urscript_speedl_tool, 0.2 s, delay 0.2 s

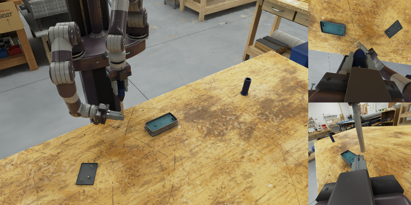R -162 870 917, 98 15 -9, -9 1 -100, 3. L -151 689 899, -1 100 0, -85 -1 -53, 37. Base. Camera 1767, 0 65 76, 100 0 0

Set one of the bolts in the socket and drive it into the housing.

speedl(in_tool([0.004, 0.037, -0.001, 0.00, 0.00, 0.00]), a=5) # right
rq_move(255) # right
speedl(in_tool([0.000, 0.000, 0.000, 0.00, 0.00, 0.00]), a=5) # left
rq_move(181) # left
set_base([0.000, 0.000, 0.00])
